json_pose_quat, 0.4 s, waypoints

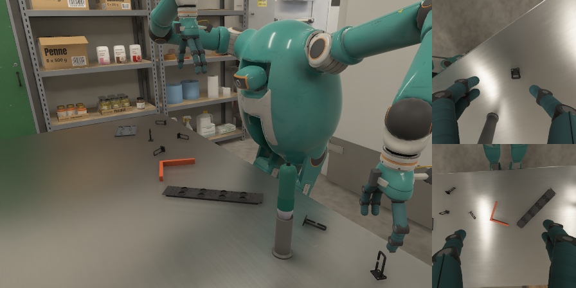R 371 -27 1130, 0 0 -100, 0 100 0, 126, tips 0 -75 146, 12 74 147, -12 74 147. L 278 619 869, -7 -9 -99, 54 83 -12, 85, tips 0 52 146, 12 -50 147, -12 -50 147. Base. Camera 835 908 1259, -48 -80 -36, -86 52 -2
{"right": {"position": [0.371, -0.027, 1.130], "rotation": [0.001, 0.000, -1.000, 0.002], "gripper": 0.126, "thumb": [0.000, -0.075, 0.146], "index": [0.012, 0.074, 0.147], "middle": [-0.012, 0.074, 0.147]}, "left": {"position": [0.278, 0.619, 0.869], "rotation": [0.021, -0.283, -0.957, 0.055], "gripper": 0.085, "thumb": [0.000, 0.052, 0.146], "index": [0.012, -0.050, 0.147], "middle": [-0.012, -0.050, 0.147]}, "base": [0.000, 0.000, 0.000]}

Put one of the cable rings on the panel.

{"left": {"position": [0.287, 0.636, 0.876], "rotation": [0.045, -0.467, -0.882, 0.028], "gripper": 0.057, "thumb": [0.000, 0.041, 0.146], "index": [0.012, -0.030, 0.147], "middle": [-0.012, -0.030, 0.147]}}
